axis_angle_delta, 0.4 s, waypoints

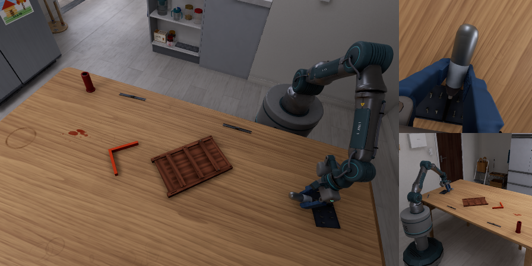R 615 52 43, 8 -30 -95, -97 -26 0, 29. Base. Camera 1111 -303 887, -60 -13 -79, -32 94 9

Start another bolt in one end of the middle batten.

position: -0.6 -4.4 5.3; rotation: -0.94 -0.04 -0.35 5.1; gripper: 0.0
base: 0.0 0.0 0.0
